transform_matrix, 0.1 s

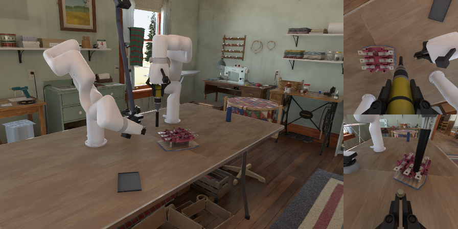R 351 -227 892, -11 89 -45, 99 12 0, 5. L 381 -139 1099, -5 2 -100, -38 -92 0, 36. Camera 1310 -1023 1345, -66 70 -28, 72 69 3
right matrix: -0.055 0.993 -0.106 0.351 0.445 0.120 0.888 -0.227 0.894 0.001 -0.448 0.892; gripper: 0.005
left matrix: 0.923 -0.382 -0.049 0.381 -0.381 -0.924 0.018 -0.139 -0.053 0.002 -0.999 1.099; gripper: 0.036

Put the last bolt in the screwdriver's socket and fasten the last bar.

right matrix: -0.203 0.975 -0.085 0.377 0.370 0.157 0.916 -0.195 0.906 0.155 -0.393 0.882; gripper: 0.000
left matrix: 0.923 -0.382 -0.051 0.381 -0.382 -0.924 0.019 -0.139 -0.055 0.002 -0.999 1.100; gripper: 0.020
